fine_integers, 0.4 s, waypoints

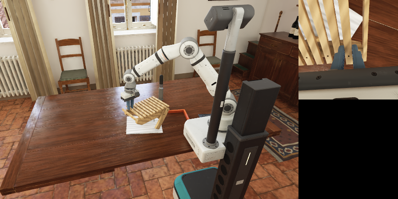R 292 533 179, 6 3 -100, -41 91 0, 15. Base. Camera -794 689 874, 84 -22 -50, -25 -97 0
29219,53342,17878,-6485,30078,244,1503,0,0,0

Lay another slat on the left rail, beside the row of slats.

29209,53337,17866,-6473,30000,259,3003,-1,1,2
